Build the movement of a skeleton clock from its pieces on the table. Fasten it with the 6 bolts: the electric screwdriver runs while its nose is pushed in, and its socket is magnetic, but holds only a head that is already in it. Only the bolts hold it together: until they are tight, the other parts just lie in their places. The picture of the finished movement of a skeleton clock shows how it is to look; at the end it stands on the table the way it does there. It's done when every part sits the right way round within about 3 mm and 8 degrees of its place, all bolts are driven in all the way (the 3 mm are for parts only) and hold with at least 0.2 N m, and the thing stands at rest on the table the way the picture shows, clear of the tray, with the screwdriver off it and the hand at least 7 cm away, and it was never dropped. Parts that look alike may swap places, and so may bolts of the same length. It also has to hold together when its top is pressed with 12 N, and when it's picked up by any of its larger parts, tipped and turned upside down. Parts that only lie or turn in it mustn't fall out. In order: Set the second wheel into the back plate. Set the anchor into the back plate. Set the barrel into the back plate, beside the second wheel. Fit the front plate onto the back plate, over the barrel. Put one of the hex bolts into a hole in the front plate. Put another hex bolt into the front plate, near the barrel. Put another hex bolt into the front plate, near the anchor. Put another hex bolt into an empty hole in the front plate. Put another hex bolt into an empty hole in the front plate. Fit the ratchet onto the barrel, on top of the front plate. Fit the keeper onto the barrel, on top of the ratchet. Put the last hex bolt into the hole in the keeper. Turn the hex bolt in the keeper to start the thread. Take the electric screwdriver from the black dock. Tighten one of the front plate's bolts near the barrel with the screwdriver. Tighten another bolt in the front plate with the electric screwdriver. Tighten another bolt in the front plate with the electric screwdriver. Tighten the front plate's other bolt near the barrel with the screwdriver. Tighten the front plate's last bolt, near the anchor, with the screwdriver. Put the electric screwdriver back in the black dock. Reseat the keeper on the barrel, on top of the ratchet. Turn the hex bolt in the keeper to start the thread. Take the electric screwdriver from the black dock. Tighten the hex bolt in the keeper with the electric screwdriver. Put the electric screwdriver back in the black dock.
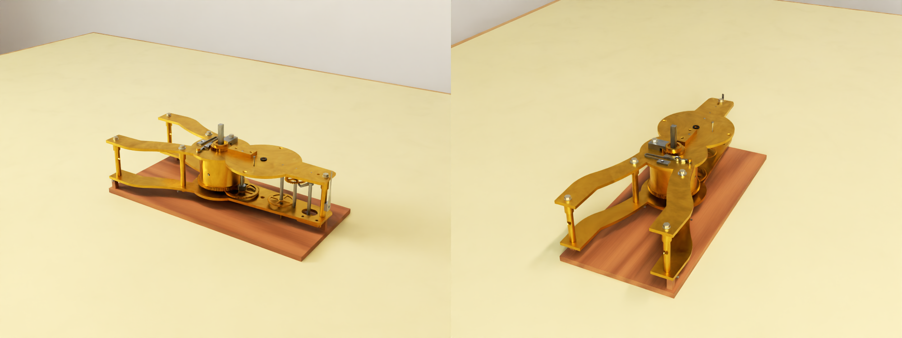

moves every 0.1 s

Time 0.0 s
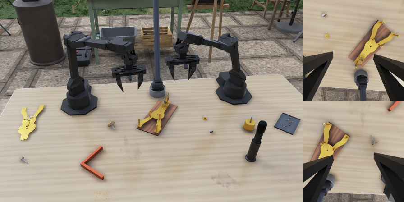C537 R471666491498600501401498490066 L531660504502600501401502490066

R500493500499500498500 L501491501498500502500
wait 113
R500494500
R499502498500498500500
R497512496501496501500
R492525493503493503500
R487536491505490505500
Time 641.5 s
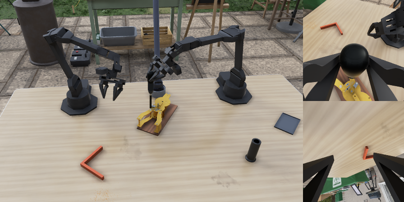C537 R441691506479577440579476443065 L492663507432566467458502591034

R534497495489466511500
R535497497488466511500
R536498500488466511500
R538499502488466512500
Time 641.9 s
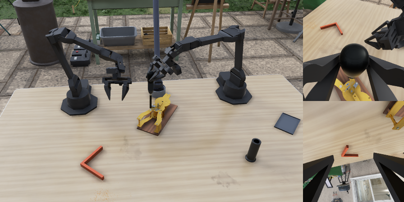C537 R453691504497566425597484483065 L492663507432566467458502591034

R539501505488467512500
R539503508488467513500
R539505511488467513500
R540508514489467513500
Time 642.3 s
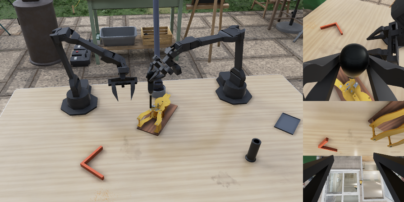C537 R464692506516558420598499519065 L492663507432566467458502591034

R539511516489467514500
R538513518489467514500
R536515520489468514500
R533516522490470514500
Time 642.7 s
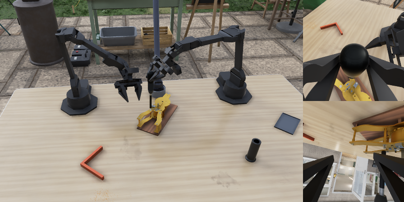C537 R475696510533554422587515547065 L492663507432566467458502591034

R528516521491473513500
R523515520493477511500
R518512516495482508500
R513509512496486506500
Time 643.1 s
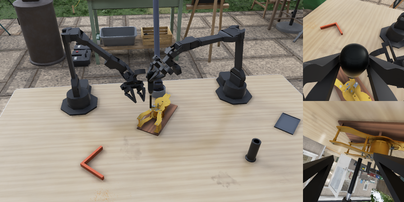C537 R483701516546553429567531567065 L492663507432566467458502591034

hold
R505501505
hold
hold
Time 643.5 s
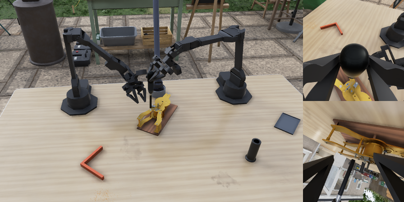C537 R485704518550553432560535572065 L492663507432566467458502591034

R502498502499498500500
hold
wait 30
L502473502
L502474502
